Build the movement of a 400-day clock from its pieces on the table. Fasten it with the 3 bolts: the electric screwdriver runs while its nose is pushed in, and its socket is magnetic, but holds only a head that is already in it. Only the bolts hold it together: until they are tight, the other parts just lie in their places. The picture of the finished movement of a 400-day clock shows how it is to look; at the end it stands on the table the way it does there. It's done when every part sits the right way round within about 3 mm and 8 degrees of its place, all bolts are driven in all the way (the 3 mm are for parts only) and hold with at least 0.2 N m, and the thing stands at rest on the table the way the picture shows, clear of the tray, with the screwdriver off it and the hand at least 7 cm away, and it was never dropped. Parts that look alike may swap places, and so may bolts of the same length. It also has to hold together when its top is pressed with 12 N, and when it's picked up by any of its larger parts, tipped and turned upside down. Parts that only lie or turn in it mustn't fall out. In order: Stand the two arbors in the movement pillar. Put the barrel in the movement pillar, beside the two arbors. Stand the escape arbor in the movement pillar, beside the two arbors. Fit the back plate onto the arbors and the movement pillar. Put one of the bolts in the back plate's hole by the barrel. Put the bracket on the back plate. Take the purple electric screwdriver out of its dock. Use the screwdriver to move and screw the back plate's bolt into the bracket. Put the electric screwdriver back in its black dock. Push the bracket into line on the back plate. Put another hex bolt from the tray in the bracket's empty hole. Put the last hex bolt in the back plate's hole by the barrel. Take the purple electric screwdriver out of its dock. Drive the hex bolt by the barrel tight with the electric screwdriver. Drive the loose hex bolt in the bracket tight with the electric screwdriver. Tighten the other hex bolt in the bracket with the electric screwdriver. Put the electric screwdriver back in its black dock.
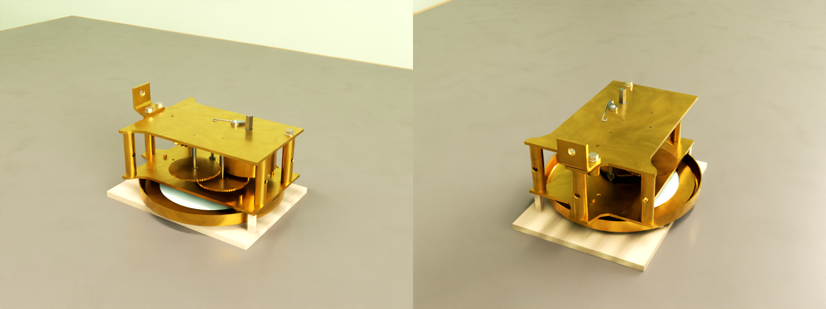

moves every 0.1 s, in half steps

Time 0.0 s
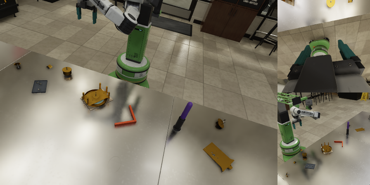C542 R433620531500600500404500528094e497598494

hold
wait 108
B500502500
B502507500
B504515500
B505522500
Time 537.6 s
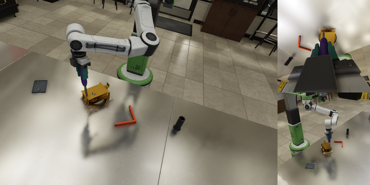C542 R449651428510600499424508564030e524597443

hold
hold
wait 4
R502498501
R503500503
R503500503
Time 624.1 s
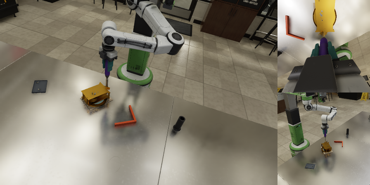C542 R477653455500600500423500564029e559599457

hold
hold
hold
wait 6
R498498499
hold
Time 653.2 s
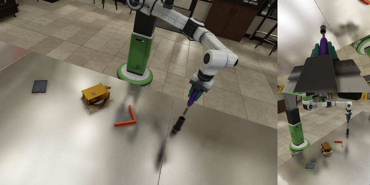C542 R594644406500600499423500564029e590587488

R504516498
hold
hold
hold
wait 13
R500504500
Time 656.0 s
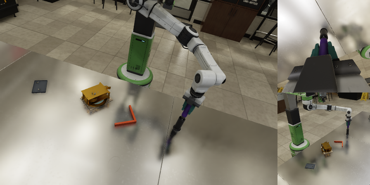C542 R594670405500600499423501564029e587599487

hold
hold
hold
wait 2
R500498500
R500500500
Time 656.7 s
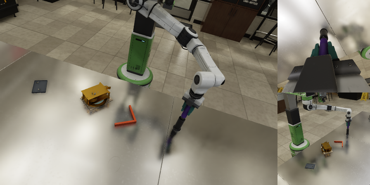C542 R594671405500600499423501564029e586600487

R500502500
R498504499
R498504499
R500504500
R502502501
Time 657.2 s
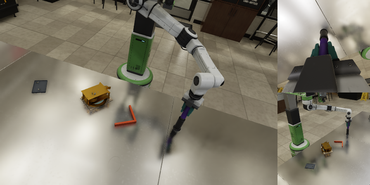C542 R594673405500600499423501564029e586601486

R502502501499500502500
R500504500
R500504500
R500504500
R500498500
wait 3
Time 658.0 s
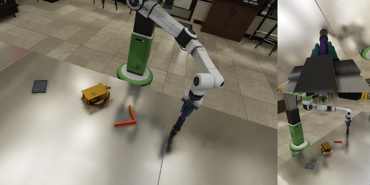C542 R594674405500600499423500564029e586602487

hold
hold
hold
R500500500500500500517
hold
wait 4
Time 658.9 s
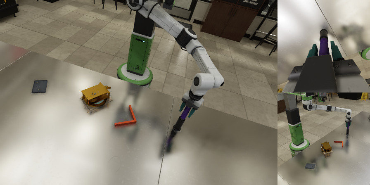C542 R594674405500600499423500564046e586602486

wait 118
R500498500
R500486500
R503472500
R502456501
R500446503
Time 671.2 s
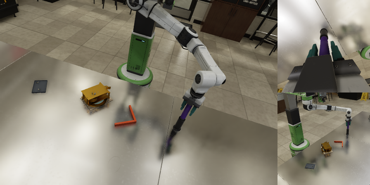C542 R594668405500600499423500564046e587599487

R499442502
R500442500
R500442497
R497442500e508466499
R484444507500502500500
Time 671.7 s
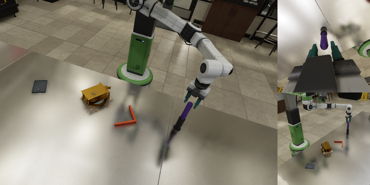C542 R594653405500600499423500564046e589592488

R466448516500504500468
R437468528500510500500
R414488537500514500500
R400502541500514500500e508512522
R395510540502514501500
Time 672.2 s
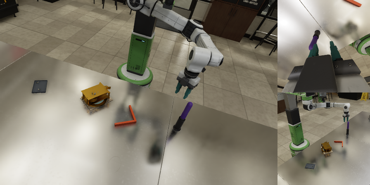C542 R576646413500600498429501570037e592591494

R394514541502516501500
R394514541502516501500e497516500
R394514541502516501500
R394514541502516501500
R393516543502516501500
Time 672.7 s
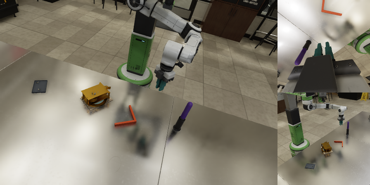C542 R552649422500600499439501579014e591596494

R394518544502516501500e483518477
R397518541500514500500
R398516540500514500500
R400518541502516501500
R401518542502516501500
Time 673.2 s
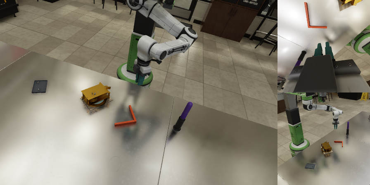C542 R522654435500600499452501587014e586602487

R401520542500516500500e463520451
R400522541500514500500
R401528539500514500500
R403532541502514501500
R408542540500514500500
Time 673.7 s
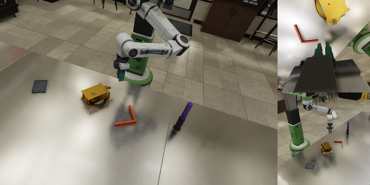C542 R495661446500600500464500593014e573609473

R416550537500512500500
R437554528500510500500
R462552517e471526491
R482544509
R493532502500502503500
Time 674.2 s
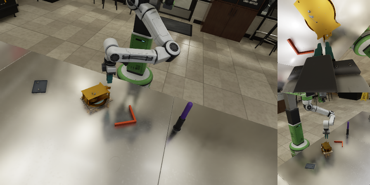C542 R481675452501600500470501595014e562617468

R497516500
R500504500
hold
hold
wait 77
R500502500
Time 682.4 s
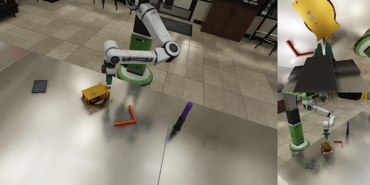C542 R481677452499600500471500596014e562618469

R500506500
R500510500
R500512500498500499500
R500512500
R500510500
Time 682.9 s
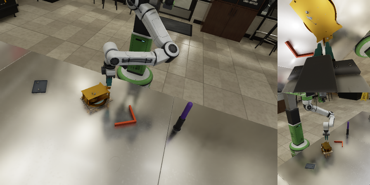C542 R481680452500600499471501596014e562619469

R500510500
R500510500
R500512500
R500512500
R500510500
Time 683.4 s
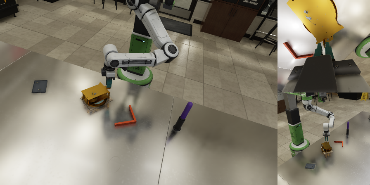C542 R481683452500600499471501596014e562620470

R500510500
R500512500
R502512501
R500510500
R500510500
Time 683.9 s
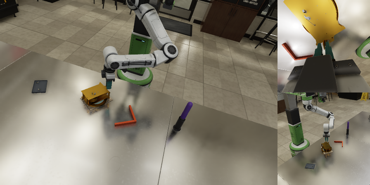C542 R481686452500600499471501596014e561622471

R500508500
R500504500
hold
R500500500500500500493
hold
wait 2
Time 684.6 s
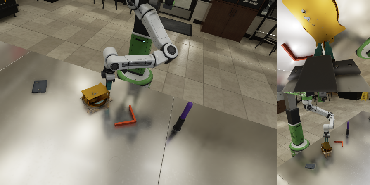C542 R481687452500600499471501596009e561622471

hold
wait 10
R499500502
R499500502500498500500
R500500503500494500500
R502500501500492500500
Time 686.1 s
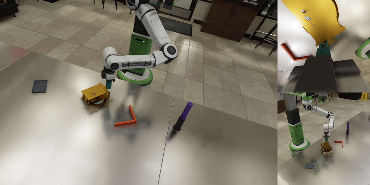C542 R481687452500600499469501595005e561623471

R502500501500490500500
R502500501500488500500
R500500503500484500500
R500500503500482500500
R502500504500480500500
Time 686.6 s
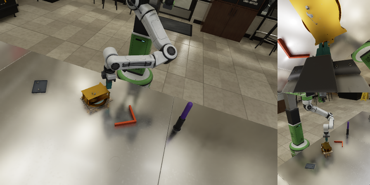C542 R481687453500600499458501591005e561625473

R502500504500478500500
R502500504500476500500
R502500504500474500500
R502498504500474500500
R502498504500472500500
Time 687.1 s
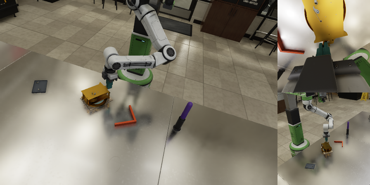C542 R482687454500600499439501579005e561628477

R503500505500470500500
R503500505500468500500
R500500506500466500500
R500500506500466500500
R500498506500464500500e497514516
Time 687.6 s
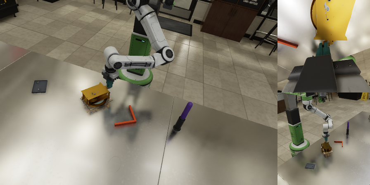C542 R482687455500600499418500557005e561633481

R500498506500464500500
R499498507500464500500
R499500507500464500500
R500500506500462500500e496516515
R498500506500462500500e500504503
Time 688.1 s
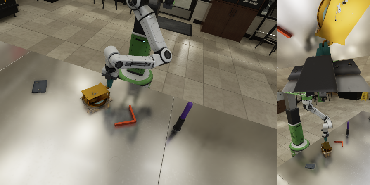C542 R482687456500600500405500530005e559638486

R498500506500464500500e500500500
R498500506500464500500e499502502
R498500506500464500500e501498498
R498500506500464500500e501498498
R496500505500466500500e500500500
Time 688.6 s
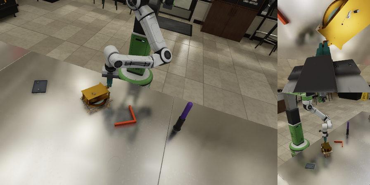C542 R482687458500600500400500497005e559638486

R496500505500466500500e500498497
R496498505500466500500e501498496
R497498503500468500500
R497500503500470500500e495508506
R496500502500472500500e500498497
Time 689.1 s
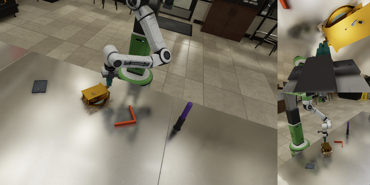C542 R481687459500600500407500464005e559639486

R496500502500474500500e501494493
R503500500500510500500e500504503
hold
hold
hold
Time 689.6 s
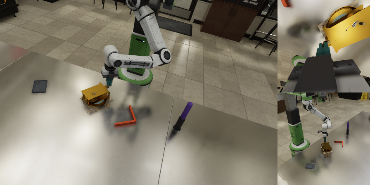C542 R481687459500600500407500463005e559639486

hold
hold
hold
hold
hold
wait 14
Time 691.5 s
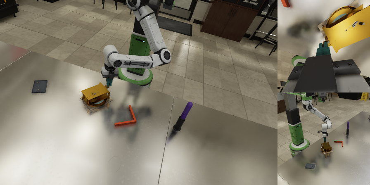C542 R481687459500600500407500463005e559639486

hold
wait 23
R498500499500496500500
R497500500500492500500e501492493
R497500500500488500500e502488488
R497500500500488500500e503488490
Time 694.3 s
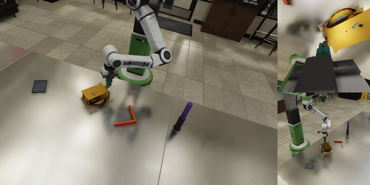C542 R481687459500600500409500458005e559637485

R497500503500486500500
R497498503500484500500
R497498503500482500500
R499500502500482500500
R499500502500482500500e499504502
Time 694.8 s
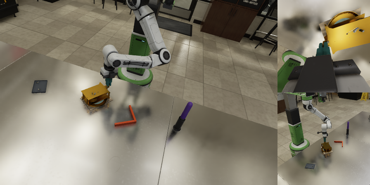C542 R480687459500600500417500444005e558639486

R497500500500482500500e501496493
R497500500500486500500e502492488
R497500500500490500500e503490490
R499500502500492500500
R499498502500494500500
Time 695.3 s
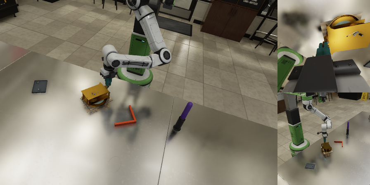C542 R479687460500600500424501435005e558637484

R499498502500496500500
hold
R498500499
hold
R500500500
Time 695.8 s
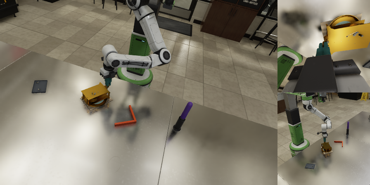C542 R479687459501600500425501434005e558638484

hold
hold
hold
hold
hold
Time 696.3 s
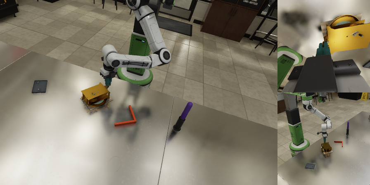C542 R479687460500600500424501434005e558638484

hold
hold
hold
hold
hold
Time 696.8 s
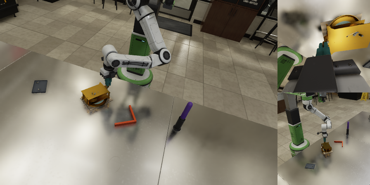C542 R479687460500600500424501434005e558638484

hold
hold
hold
hold
hold
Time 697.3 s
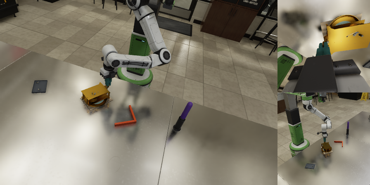C542 R479687460500600500424501434005e558638484

hold
hold
hold
hold
hold
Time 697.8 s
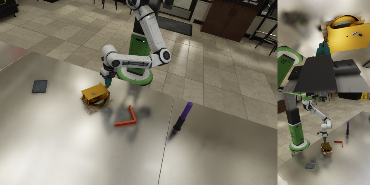C542 R479687460500600500424501434005e558638484

hold
hold
hold
hold
hold
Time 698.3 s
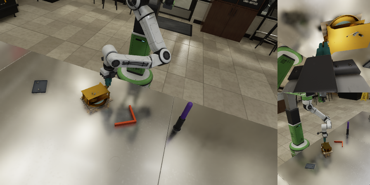C542 R479687460500600500424501434005e558638484

hold
hold
hold
hold
hold
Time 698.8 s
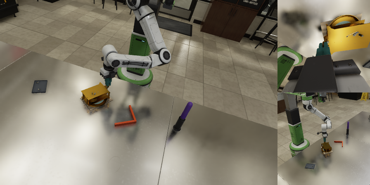C542 R479687460500600500424501434005e558638484

hold
hold
hold
hold
hold
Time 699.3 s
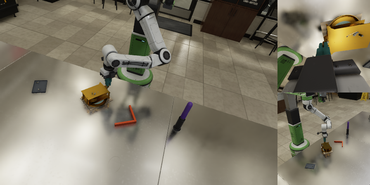C542 R479687460500600500424501434005e558638484

hold
hold
hold
hold
hold
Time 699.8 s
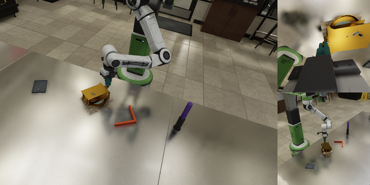C542 R479687460500600500424501434005e558638484

hold
hold
R500500500500500500507
hold
hold
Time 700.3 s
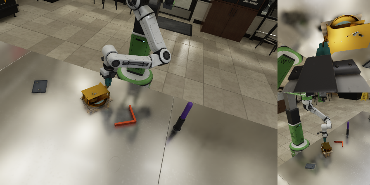C542 R479687459501600500424501434008e558638484

hold
hold
hold
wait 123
R500494500
R500484500e503490490
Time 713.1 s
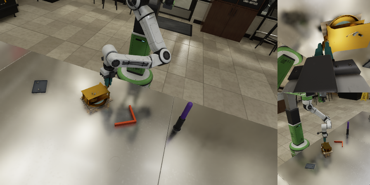C542 R479687459500600500424501434012e558638484

R500470500e508474472
R500458500e511458459
R500454500e511456459
R500464500e509462468
R500476500
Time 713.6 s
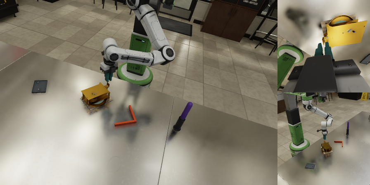C542 R479678459501600500424501435012e560629476

Re503488490
hold
hold
hold
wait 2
B499497500
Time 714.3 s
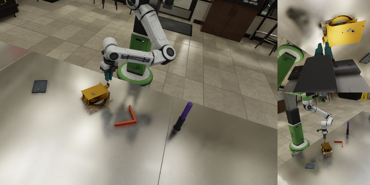C542 R479676459500600500424501434012e560627475

B498490500
B496482500
B493474499
B492467499
B491460500
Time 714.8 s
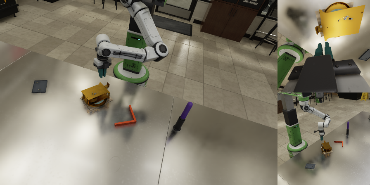C542 R467676466500600500424501435012e550627480

B489454500
R499498502 B488450499
B487447499
B486445499
B486445499
